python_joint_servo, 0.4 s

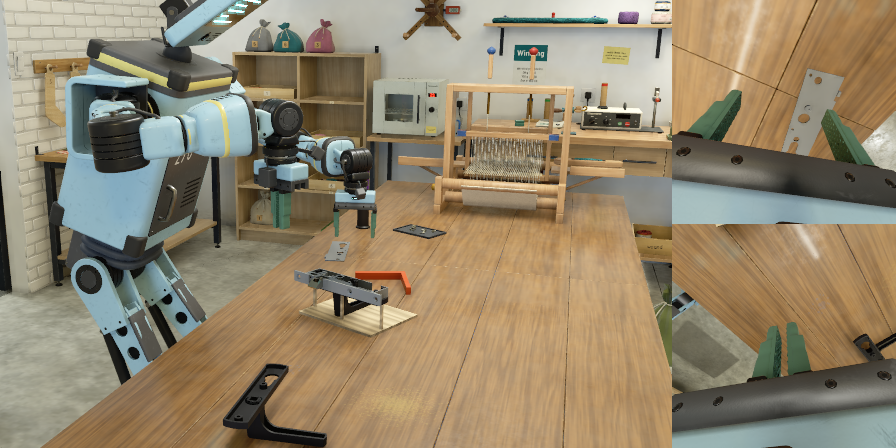R joints 105 65 -81 111 -89 96 -14, 443 -338 266, 0 1 -100, 87 -50 0, 9. L joints 61 53 -55 103 -117 90 -41, 450 322 77, 0 0 -100, -99 -14 0, 91. Torso joints 468. Base. Camera 901 -1757 637, -23 94 -24, 97 24 1
right.servo_j([1.835, 1.130, -1.418, 1.943, -1.556, 1.669, -0.236])
right.gripper.move(0.009)
left.servo_j([1.062, 0.928, -0.960, 1.796, -2.042, 1.577, -0.709])
left.gripper.move(0.091)
torso.move(0.468)
base.move(0.000, 0.000, 0.000)

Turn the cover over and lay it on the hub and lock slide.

right.servo_j([1.834, 1.130, -1.419, 1.938, -1.556, 1.668, -0.240])
left.servo_j([1.064, 0.924, -0.961, 1.792, -2.043, 1.579, -0.709])
base.move(-0.052, 0.048, 0.001)
